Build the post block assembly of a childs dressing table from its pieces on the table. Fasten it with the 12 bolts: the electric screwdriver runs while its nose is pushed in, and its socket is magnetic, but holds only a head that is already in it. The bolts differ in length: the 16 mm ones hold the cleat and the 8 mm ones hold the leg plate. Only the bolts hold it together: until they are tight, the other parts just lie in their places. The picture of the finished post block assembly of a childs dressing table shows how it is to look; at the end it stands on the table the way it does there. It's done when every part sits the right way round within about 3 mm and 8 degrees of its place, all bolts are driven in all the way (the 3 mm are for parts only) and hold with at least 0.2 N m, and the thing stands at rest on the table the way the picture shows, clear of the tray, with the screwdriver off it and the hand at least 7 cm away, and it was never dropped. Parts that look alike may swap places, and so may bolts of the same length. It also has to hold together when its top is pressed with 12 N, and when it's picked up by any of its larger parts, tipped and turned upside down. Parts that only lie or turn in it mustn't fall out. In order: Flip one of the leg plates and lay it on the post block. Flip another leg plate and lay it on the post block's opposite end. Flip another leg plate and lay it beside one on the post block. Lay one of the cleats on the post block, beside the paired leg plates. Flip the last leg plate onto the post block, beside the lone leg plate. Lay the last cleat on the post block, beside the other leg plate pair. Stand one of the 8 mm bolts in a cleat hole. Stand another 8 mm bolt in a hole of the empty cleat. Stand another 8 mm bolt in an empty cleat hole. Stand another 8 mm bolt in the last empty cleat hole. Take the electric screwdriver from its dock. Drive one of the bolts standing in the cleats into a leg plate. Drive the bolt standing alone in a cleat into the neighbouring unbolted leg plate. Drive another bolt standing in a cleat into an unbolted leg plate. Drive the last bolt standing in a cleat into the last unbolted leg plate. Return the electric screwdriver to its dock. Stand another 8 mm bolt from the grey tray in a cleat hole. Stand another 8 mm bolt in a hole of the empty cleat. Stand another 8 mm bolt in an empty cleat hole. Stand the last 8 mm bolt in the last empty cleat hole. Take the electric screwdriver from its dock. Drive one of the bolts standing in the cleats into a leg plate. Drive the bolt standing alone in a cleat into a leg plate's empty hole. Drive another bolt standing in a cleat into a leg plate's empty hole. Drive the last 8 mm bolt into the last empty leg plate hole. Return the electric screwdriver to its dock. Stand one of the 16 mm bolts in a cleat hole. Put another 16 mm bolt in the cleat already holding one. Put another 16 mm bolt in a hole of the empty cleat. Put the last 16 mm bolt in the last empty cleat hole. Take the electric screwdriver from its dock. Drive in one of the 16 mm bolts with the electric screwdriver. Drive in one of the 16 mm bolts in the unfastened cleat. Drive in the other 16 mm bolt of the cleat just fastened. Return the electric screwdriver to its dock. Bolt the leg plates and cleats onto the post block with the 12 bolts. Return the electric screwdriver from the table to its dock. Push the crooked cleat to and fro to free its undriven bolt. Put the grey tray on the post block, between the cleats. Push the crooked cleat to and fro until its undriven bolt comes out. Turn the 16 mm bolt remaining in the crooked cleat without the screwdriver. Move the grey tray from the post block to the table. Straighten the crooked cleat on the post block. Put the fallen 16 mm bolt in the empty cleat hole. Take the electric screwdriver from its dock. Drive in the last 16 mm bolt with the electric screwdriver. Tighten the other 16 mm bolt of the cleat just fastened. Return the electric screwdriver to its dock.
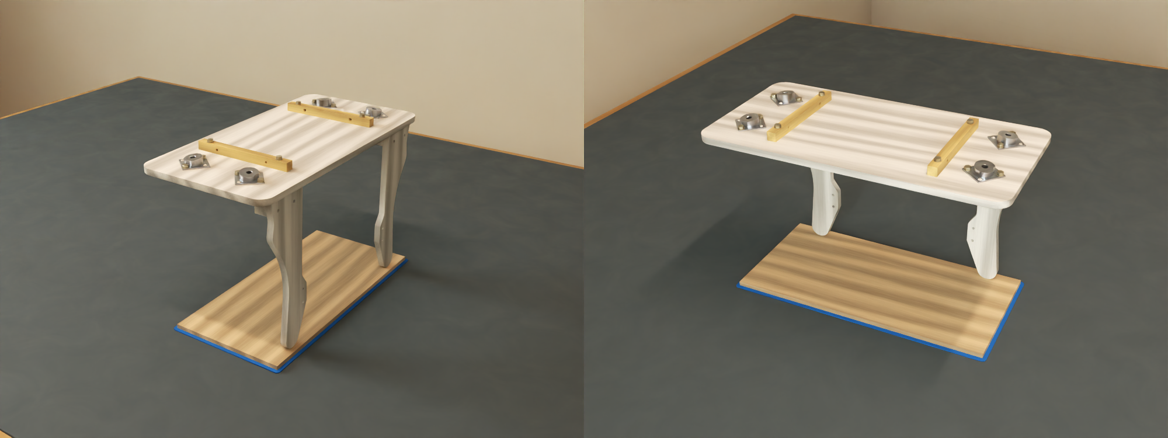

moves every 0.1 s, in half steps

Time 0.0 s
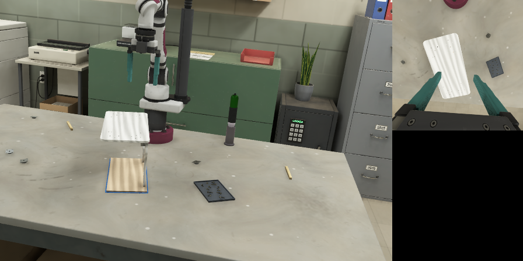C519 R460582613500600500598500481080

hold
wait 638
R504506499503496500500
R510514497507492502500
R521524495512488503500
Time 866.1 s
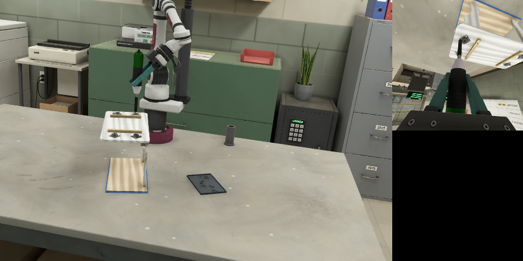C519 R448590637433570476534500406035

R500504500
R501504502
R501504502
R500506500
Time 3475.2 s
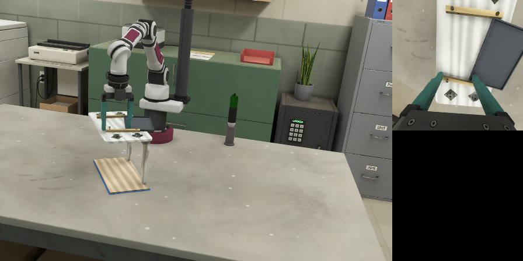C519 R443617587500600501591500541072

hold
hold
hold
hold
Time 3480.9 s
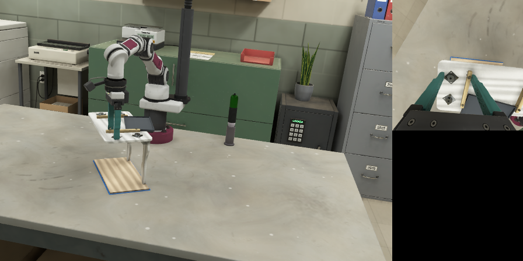C519 R443618575499600500459499591065

hold
hold
hold
hold
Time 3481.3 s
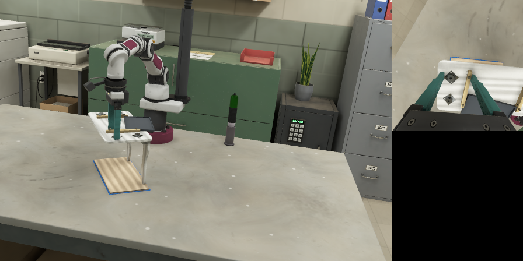C519 R443618575499600501459499591065

hold
hold
hold
hold
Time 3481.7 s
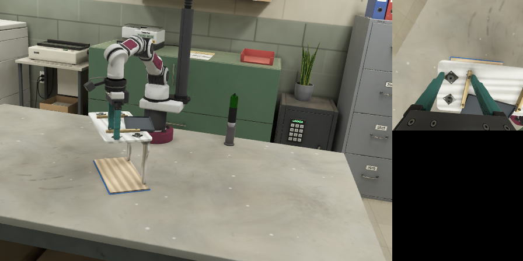C519 R443618575499600501459499591065

hold
hold
hold
R500502497500496500514
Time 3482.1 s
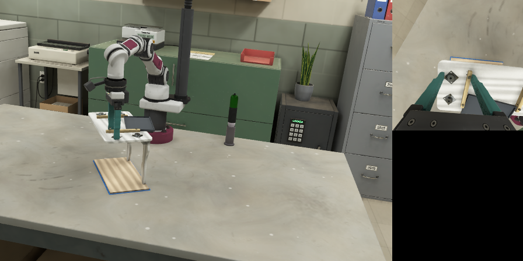C519 R443618575499600501459499591065

R500502497500496500511
hold
hold
R500494500
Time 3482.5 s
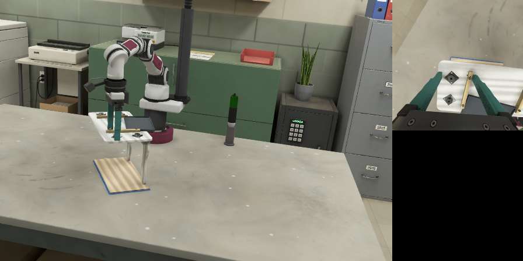C519 R443618574499600501458499591076

R503484500
R503478500
R500476500
R498480504500496500500
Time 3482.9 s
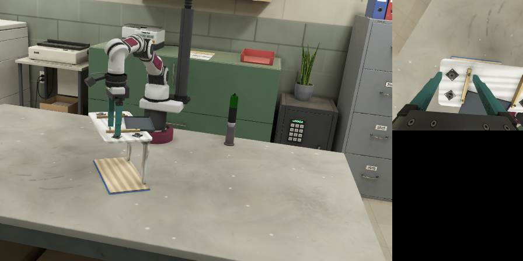C519 R444613574499600501458499591076

R494490512500490500500
R494496515500488500500
hold
hold
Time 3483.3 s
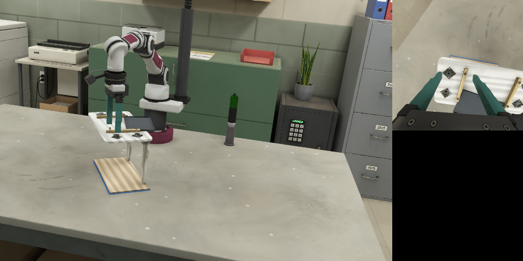C519 R443612576499600500452499588076

hold
R500500500501500502460
R500500500500498500460
R500500500500498500460
R498500501500500500460
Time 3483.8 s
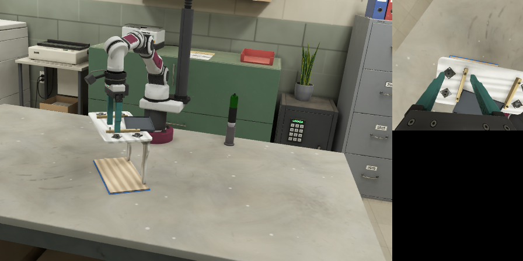C519 R443612576499600501451499587056

R500500500500502500460
R500500500500500500460
R500500500500500500472
hold
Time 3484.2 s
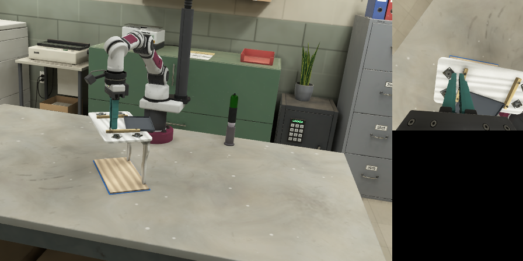C519 R443612576499600501452499588000

hold
hold
R500504500
R500512500
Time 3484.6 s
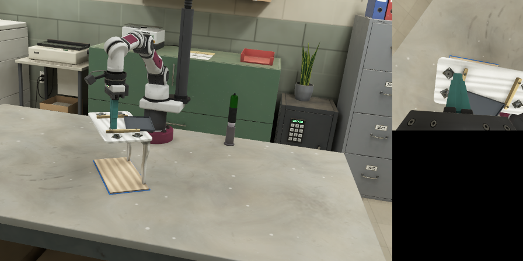C519 R443613576499600501452499588000

R500518500
R500516500
R502512499
R500510500
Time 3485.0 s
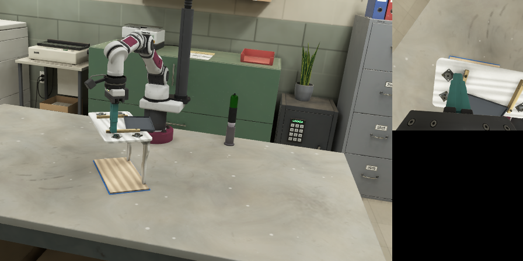C519 R443616576499600501452499588000

R500508500
hold
hold
R500500500
hold
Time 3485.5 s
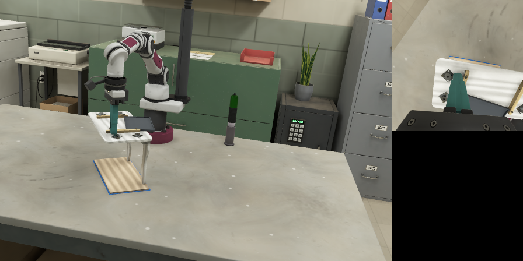C519 R443617576499600501452499588000

hold
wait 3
R500500500500500500514
R500500500500500500512
hold
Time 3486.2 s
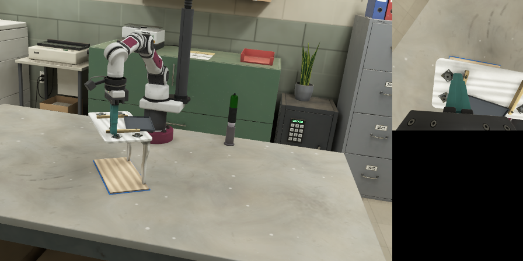C519 R443617576499600501452499588005

hold
R498500501500500500518
hold
R498502501
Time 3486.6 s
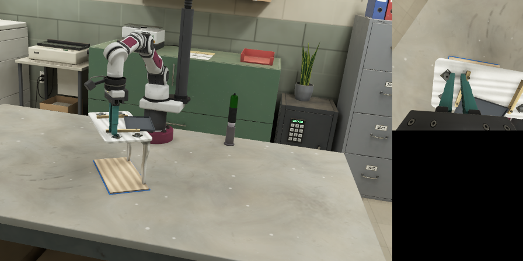C519 R442617577499600501453499588016

R499502498500498500500
hold
hold
hold
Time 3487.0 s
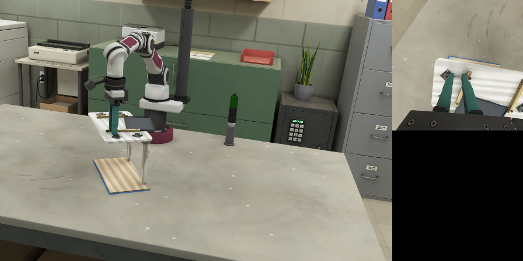C519 R442617577499600501453499588019

hold
hold
hold
hold
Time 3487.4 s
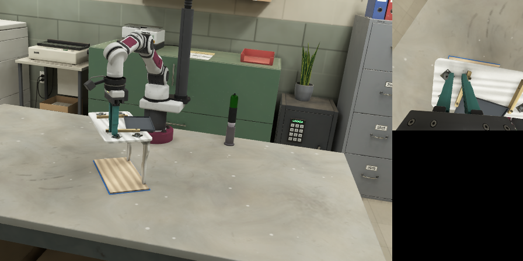C519 R442617577499600501453499588019

hold
hold
hold
hold
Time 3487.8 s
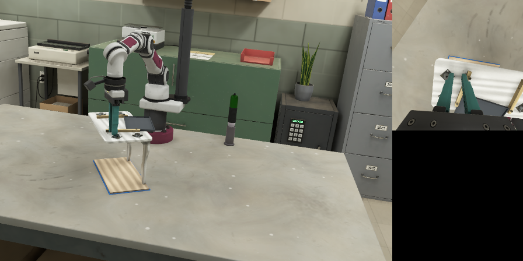C519 R442617577499600501453499588019

hold
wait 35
R500502500
R498502501
hold
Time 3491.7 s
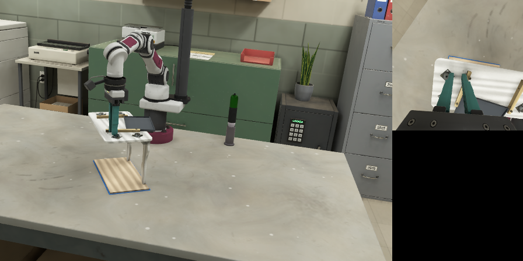C519 R442617577499600501452499588018

hold
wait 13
R498502501
hold
hold
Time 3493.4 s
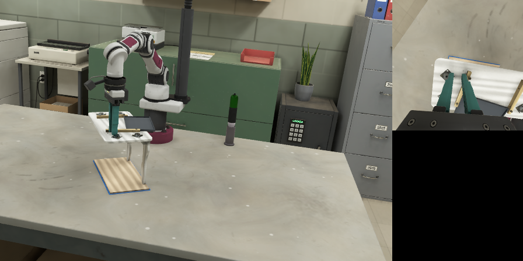C519 R442617577499600501452499588019

hold
hold
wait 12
R498502501500498500491
hold
